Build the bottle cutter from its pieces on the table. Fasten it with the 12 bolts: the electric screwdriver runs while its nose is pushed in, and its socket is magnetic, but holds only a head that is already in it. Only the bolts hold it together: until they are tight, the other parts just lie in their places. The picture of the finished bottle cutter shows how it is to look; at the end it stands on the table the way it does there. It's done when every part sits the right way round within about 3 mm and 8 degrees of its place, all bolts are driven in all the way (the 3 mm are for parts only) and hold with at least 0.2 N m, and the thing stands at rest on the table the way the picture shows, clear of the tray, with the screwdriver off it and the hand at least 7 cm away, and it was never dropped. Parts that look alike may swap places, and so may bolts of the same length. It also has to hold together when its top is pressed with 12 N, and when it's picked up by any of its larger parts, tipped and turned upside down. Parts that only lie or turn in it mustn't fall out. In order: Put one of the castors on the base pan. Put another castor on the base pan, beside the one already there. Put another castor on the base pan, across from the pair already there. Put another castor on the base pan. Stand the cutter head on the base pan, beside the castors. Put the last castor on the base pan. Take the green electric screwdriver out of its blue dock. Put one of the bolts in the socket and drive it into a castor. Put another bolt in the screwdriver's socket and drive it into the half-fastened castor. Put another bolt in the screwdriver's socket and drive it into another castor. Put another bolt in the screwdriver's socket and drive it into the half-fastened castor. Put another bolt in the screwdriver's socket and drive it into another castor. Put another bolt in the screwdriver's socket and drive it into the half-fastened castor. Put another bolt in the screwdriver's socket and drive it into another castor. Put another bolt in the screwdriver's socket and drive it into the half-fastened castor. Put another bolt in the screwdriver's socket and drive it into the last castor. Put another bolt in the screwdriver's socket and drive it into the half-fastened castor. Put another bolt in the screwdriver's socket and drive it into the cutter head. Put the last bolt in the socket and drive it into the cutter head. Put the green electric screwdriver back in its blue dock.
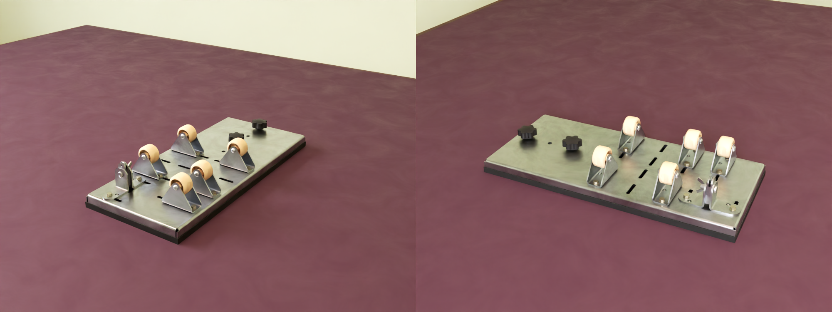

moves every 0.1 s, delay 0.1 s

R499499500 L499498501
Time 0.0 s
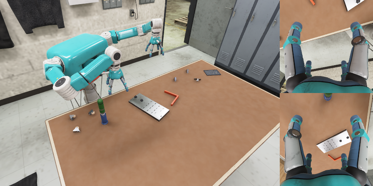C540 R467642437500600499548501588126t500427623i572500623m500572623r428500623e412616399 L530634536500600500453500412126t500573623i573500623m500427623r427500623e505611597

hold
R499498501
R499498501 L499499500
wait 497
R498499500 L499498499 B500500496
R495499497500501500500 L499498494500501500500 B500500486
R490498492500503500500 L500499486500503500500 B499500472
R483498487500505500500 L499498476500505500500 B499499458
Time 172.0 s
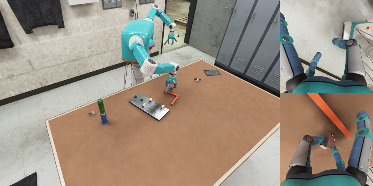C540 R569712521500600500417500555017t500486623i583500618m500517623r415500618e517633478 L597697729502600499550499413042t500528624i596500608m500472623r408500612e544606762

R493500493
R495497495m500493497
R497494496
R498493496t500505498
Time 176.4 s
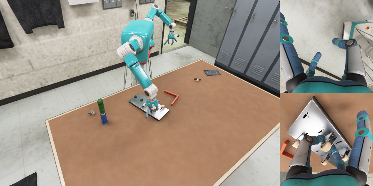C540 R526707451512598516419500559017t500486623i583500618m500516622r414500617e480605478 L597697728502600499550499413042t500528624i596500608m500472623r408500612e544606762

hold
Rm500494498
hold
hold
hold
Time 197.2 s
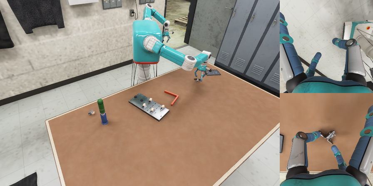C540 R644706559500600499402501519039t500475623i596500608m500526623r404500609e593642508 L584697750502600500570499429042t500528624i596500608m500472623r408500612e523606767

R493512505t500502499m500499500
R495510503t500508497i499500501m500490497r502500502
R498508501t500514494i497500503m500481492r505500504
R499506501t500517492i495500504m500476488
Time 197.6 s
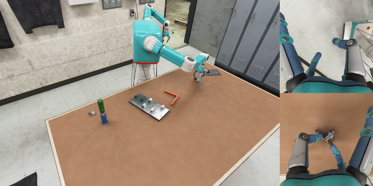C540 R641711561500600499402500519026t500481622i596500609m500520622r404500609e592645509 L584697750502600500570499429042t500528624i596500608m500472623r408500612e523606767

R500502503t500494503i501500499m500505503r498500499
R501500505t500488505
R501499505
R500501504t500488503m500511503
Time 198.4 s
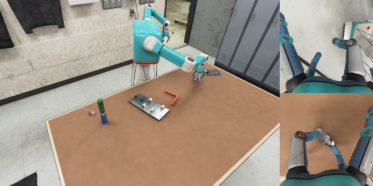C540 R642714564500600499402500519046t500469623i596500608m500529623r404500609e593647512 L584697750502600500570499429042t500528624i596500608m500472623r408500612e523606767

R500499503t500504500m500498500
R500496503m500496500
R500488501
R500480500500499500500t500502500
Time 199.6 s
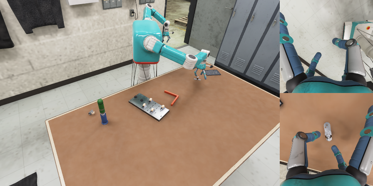C540 R643705566500600499408500460042t500473623i596500608m500528623r404500609e595642512 L584697750502600500570499429042t500528624i596500608m500472623r408500612e523606767

R501495501500464500500
R502495501500465500500
R502495501500466500500
R501496501500468500500
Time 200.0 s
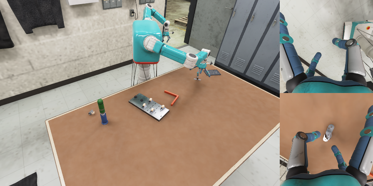C540 R644704566500600499441500419042t500473623i596500608m500528623r404500609e596640513 L584697750502600500570499429042t500528624i596500608m500472623r408500612e523606767

R501496501500473500500
R501497501500480500500
R500497500500486500500
R499498500500491500500
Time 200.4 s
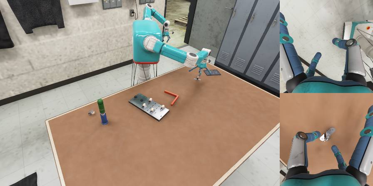C540 R645703567500600499474499404042t500473623i596500608m500528623r404500609e597639514 L584697750502600500570499429042t500528624i596500608m500472623r408500612e523606767

R499498500500495500500
R499498500500497500500
hold
hold
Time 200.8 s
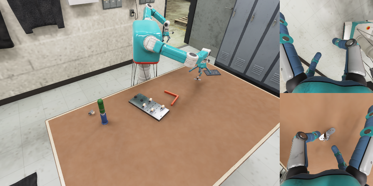C540 R645703567500600499481499402042t500473623i596500608m500528623r404500609e597639514 L584697750502600500570499429042t500528624i596500608m500472623r408500612e523606767

R500498500
hold
hold
hold
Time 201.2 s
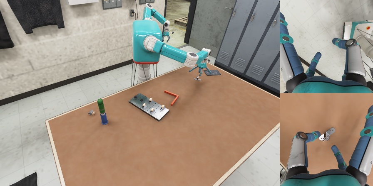C540 R645703567500600499481499402042t500473623i596500608m500528623r404500609e597639514 L584697750502600500570499429042t500528624i596500608m500472623r408500612e523606767

hold
hold
hold
R498500499500502500500t500502499m500498499
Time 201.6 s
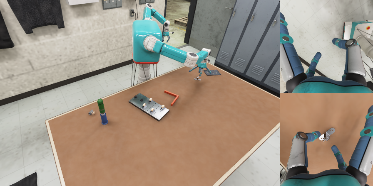C540 R645703567500600499481499402042t500473623i596500608m500528623r404500609e597639514 L584697750502600500570499429042t500528624i596500608m500472623r408500612e523606767

R494505496500505500500t500505498i498500502m500494498r503500502
R492510494500506500500i497500503r505500504
R494511495500506500500t500503499i496500503m500496499
R496511497500504499500t500498501i501500499m500502501r497500498
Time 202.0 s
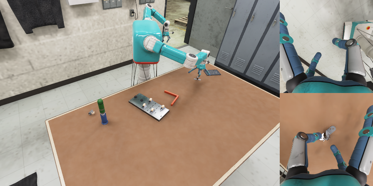C540 R643706565500600499474499403033t500477622i594500610m500523622r407500611e596640512 L584697750502600500570499429042t500528624i596500608m500472623r408500612e523606767

R498511498r496500497
R499510499
R499508500
R499505500
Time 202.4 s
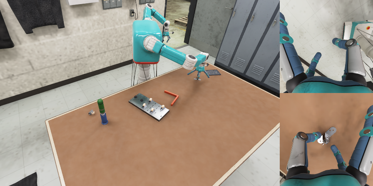C540 R642711564500600499472499404037t500475623i595500609m500525623r404500609e595643512 L584697750502600500570499429042t500528624i596500608m500472623r408500612e523606767

R499503500
R500501500
hold
hold
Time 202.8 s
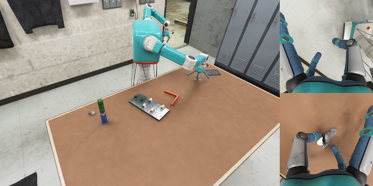C540 R642713564500600499472499404038t500475623i596500609m500526623r404500609e595644512 L584697750502600500570499429042t500528624i596500608m500472623r408500612e523606767

R499498500t500502500m500499500
Rt500504500m500496500
Rt500504500
Rt500504500m500496500
Rt500504500m500496500
Rt500504500m500496500
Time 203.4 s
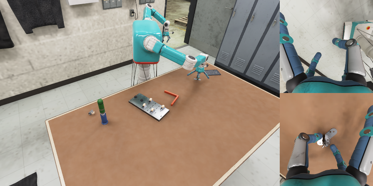C540 R642713564500600499472499404030t500479623i596500609m500522623r404500609e595644512 L584697750502600500570499429042t500528624i596500608m500472623r408500612e523606767

Rt500504500m500496500
Rt500504500m500496500
Rt500504500m500496500
Rt500504500m500496500
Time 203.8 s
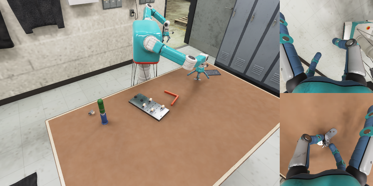C540 R642713564500600499472499404021t500484623i596500609m500518623r404500609e595644512 L584697750502600500570499429042t500528624i596500608m500472623r408500612e523606767

Rt500504500m500496500
Rt500499500m500495500
Rt500502498m500496498r501500501
Rt500504498i497500503r503500503
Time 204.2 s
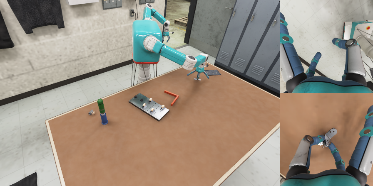C540 R642713564501600499472499404016t500486624i596500609m500515624r404500609e595644512 L584697750502600500570499429042t500528624i596500608m500472623r408500612e523606767

Rt500506498i496500503m500496498r504500503
Ri495500504r504500503
Ri495500504m500495498r503500502
Ri496500503r505500503
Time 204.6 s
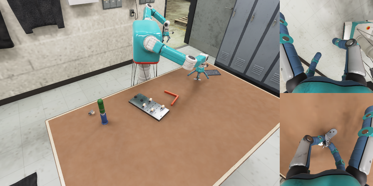C540 R642713564500600499472499404015t500487623i592500612m500515623r408500612e595644512 L584697750502600500570499429042t500528624i596500608m500472623r408500612e523606767

Ri496500503m500494497r505500503
Rr504500503
Ri498500502
hold
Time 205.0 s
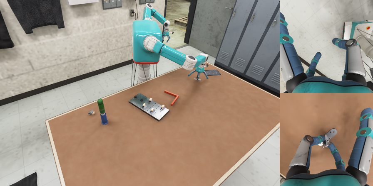C540 R642713564500600499472499404015t500487623i588500615m500515623r413500615e595644512 L584697750502600500570499429042t500528624i596500608m500472623r408500612e523606767

hold
Ri502500498
Ri503500498
hold
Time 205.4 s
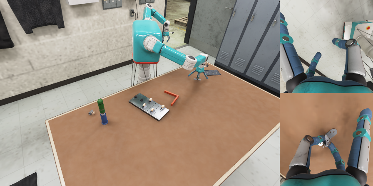C540 R642713564500600499472499404015t500487623i587500616m500515623r413500616e595644512 L584697750502600500570499429042t500528624i596500608m500472623r408500612e523606767

Ri499500500
Ri500500499
Ri500500499
Ri498500501
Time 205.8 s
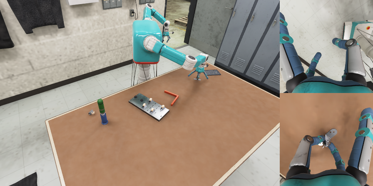C540 R642713564500600499472499404015t500487623i588500615m500515623r414500616e595644512 L584697750502600500570499429042t500528624i596500608m500472623r408500612e523606767

hold
Ri498500502
Ri499500501
hold
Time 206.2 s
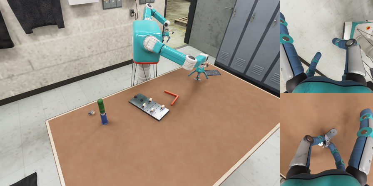C540 R642713564500600499472499404015t500487623i587500615m500515623r414500616e595644512 L584697750502600500570499429042t500528624i596500608m500472623r408500612e523606767

hold
hold
hold
hold
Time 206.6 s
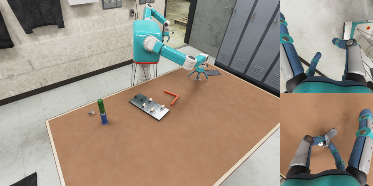C540 R642713564500600499472499404015t500487623i587500616m500515623r414500616e595644512 L584697750502600500570499429042t500528624i596500608m500472623r408500612e523606767

hold
hold
hold
hold
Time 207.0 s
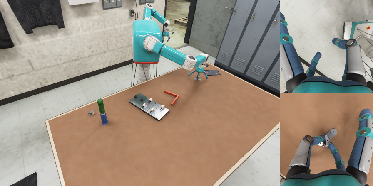C540 R642713564500600499472499404015t500487623i587500616m500515623r414500616e595644512 L584697750502600500570499429042t500528624i596500608m500472623r408500612e523606767

R500491500
R500482500
R500472500
R499466500
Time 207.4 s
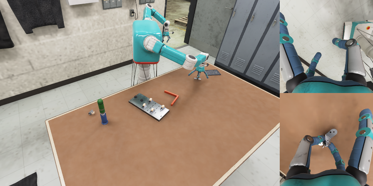C540 R642710564500600499472499404015t500487623i587500616m500515623r414500616e595642512 L584697750502600500570499429042t500528624i596500608m500472623r408500612e523606767

R499467500
R499473500
R499479500
R499485500
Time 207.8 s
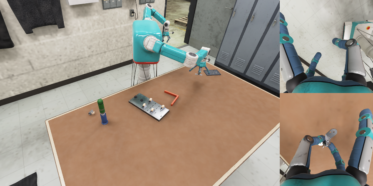C540 R642698564501600499472499404015t500487623i587500616m500515623r414500616e595636510 L584697750502600500570499429042t500528624i596500608m500472623r408500612e523606767

R499490500
R500494500
R500496500
hold
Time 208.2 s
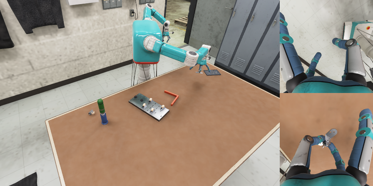C540 R642694564501600499472499404015t500487623i587500616m500515623r414500616e595634510 L584697750502600500570499429042t500528624i596500608m500472623r408500612e523606767

hold
hold
hold
hold
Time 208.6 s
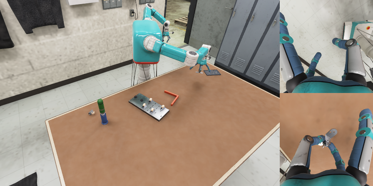C540 R642693564501600499472499404015t500487623i587500616m500515623r414500616e595634510 L584697750502600500570499429042t500528624i596500608m500472623r408500612e523606767

R498498498 L500499499 B499500496
R497498495500501500500 L504499497500501500500 B498500488
R494498488500503500500 L510498493500503500500 B496500477
R491499483500504500500 L516498490500504500500 B494499467
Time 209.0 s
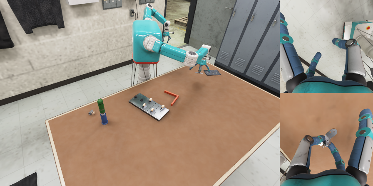C540 R641693562500600499470499404015t500487623i587500616m500515623r414500616e593634508 L586697749502600500569499428042t500528624i596500608m500472623r408500612e526606767

R489499481500504500500 L517498487500504500500 B492499458
R489499480500504500500 L517499485500504500500 B490497449
R489498480500504500500m500495498 L517498484500504500500 B489496440
R488497481500504500500 L515498484500504499500 B488495432
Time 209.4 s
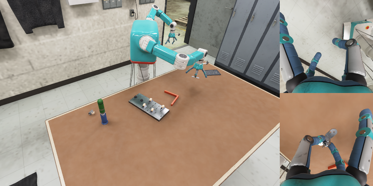C540 R626694542500600499455499411015t500487623i587500616m500515623r414500616e571633495 L603697735501600499556499417042t500528624i596500608m500472623r408500612e546609765

R487498481500504500500 L514499483500504499500 B486494422
R485498482500504500500 L513499481500504500500 B485492413
R483498482500505500500 L512498479500505500500 B485490404
R484499483501505500500 L511498479500504500500 B485489398
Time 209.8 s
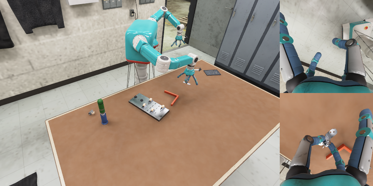C540 R598693519500600499436499424015t500487623i587500616m500515623r414500616e536631485 L621697712501600499535498406042t500528624i596500608m500472623r408500612e572612756

R485499486e483491493 L508498482500503500500 B485487395
R487498491500502500500 L503498487500502500500 B485485394
R492498494 L500499491e506499494 B485483396
R496499495 L498499495 B485481397
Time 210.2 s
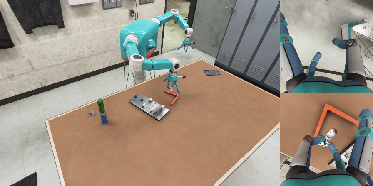C540 R560693500500600500417500445015t500487623i587500616m500515623r414500616e491628483 L635697679501600499508499400042t500528624i596500608m500472623r408500612e600614737

R499499496 L496499498 B485479400
R502499498500499500500 L495500502 B485476406
R505497499500498500500 L495498505500499500500 B486474411
R507498500500498500500 L495498508500498500500 B488472417
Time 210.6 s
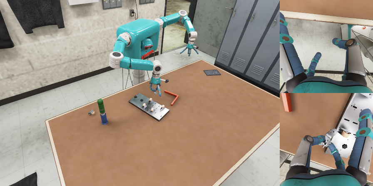C540 R528694493500600500407500463015t500487623i587500616m500515623r414500616e457627493 L639697653501600499487499401042t500528624i596500608m500472623r408500612e618613717

R510499500500497500500 L495498511500497500500 B489470428
R517499500500496501500 L495499518500496500500 B490467445
R525497503499494501500 L495499527500494500500 B492466457
R525497503499494500500 L496499527500494500500 B493464467
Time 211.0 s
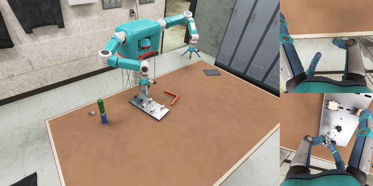C540 R509694492499600500403499475015t500487623i587500616m500515623r414500616e439629503 L638697637501600499475499403042t500528624i596500608m500472623r408500612e628612703

R526500500500494500500 L497499525500494500500
R529498502500494500500 L496499530500494500500 B501462494
R524497504500495499500 L496498527500495500500 B515462499
R523500500500495499500 L498499520500495500500 B531462516
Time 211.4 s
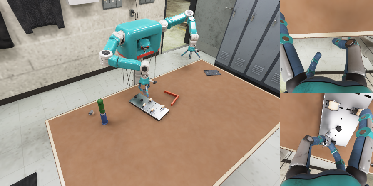C540 R510693492499600499403499474015t500487623i587500616m500515623r414500616e440631506 L638697638501600498476498403042t500528624i596500608m500472623r408500612e630608701

R527502498500495500500 L501501519500495501500 B542464523
R523499502500496501500 L501500520500496501500 B549465523
R512497504500498500500 L499498514 B550466523
R505498502 L499497506501499500500 B547467523
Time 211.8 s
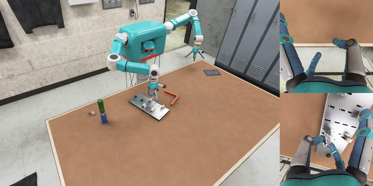C540 R529694477499600499405499469015t500487623i587500616m500515623r414500616e458633492 L649697630501600498481498402042t500528624i596500608m500472623r408500612e637605692

R503499501 L501498503 B538467523
R502496503 L501498504 B526467523
R500496504 L500498505
R499497504m500494498
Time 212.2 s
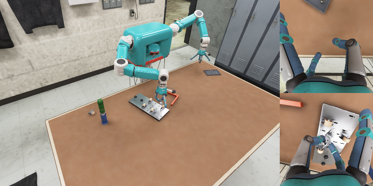C540 R541694463499600500405499468015t500487623i587500616m500515623r414500616e470633478 L659697617500600499482499402042t500528624i596500608m500472623r408500612e647605679

R499497505 L500498503
R487499498500502500500 L503499487499503500500
R483501496500503500500 L504499481500504500500
R488498499500503500500m500494497 L502498488
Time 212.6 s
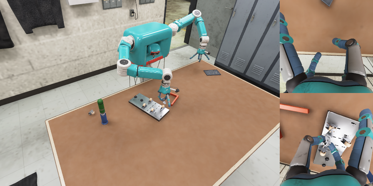C540 R545693464500600500406500465014t500487623i587500616m500515623r414500616e474633475 L659697622500600498485498401042t500528624i596500608m500472623r408500612e644605683

R495496502
R497497501 L500498499
L500498499
hold
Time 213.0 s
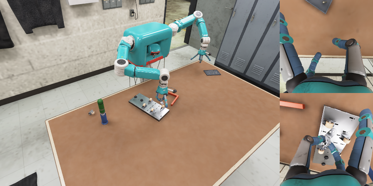C540 R541693464500600500405500468014t500487623i587500616m500515623r414500616e471632475 L660697618500600499483499402042t500528624i596500608m500472623r408500612e646607680

B500500500
hold
R500499499
R494498493500496500500 L499498499
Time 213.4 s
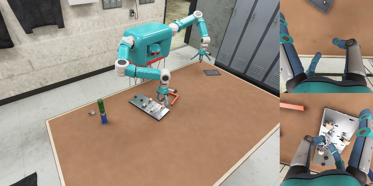C540 R543693463500600500406499467014t500487623i587500616m500515623r414500616e471632474 L660697618500600499483499401042t500528624i596500608m500472623r408500612e646607680

R491497483499491499500
R490499470499485499500 L500499500
R489500461500480500500
R489504462500478500500 L499499502
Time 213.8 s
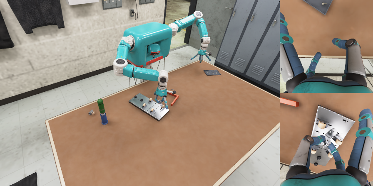C540 R539693456500600499410500456014t500487623i587500616m500515623r414500616e469632475 L660697618501600499483499401042t500528624i596500608m500472623r408500612e646607680

R491510470499477499500 L499498503
R495519482499480500500
R498523493499485500500
R499519499499492500500
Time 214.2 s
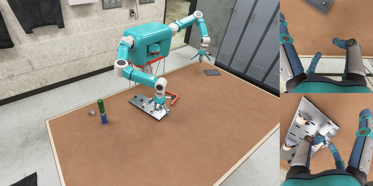C540 R535699443500600499429500430014t500487623i587500616m500515623r414500616e471634476 L660697618501600499483499402042t500528624i596500608m500472623r408500612e646607680

R499513501499497500500
R499507501
R500503501
hold
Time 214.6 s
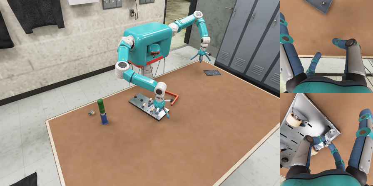C540 R535706443500600499434499425014t500487623i587500616m500515623r414500616e472638476 L660697618501600499483499402042t500528624i596500608m500472623r408500612e646607680

hold
hold
hold
hold
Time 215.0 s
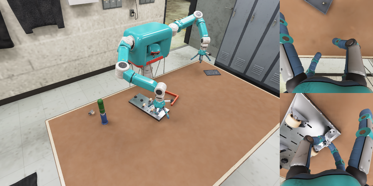C540 R535706443500600499434499425014t500487623i587500616m500515623r414500616e472638476 L660697618501600499483499402042t500528624i596500608m500472623r408500612e646607680

hold
hold
hold
hold
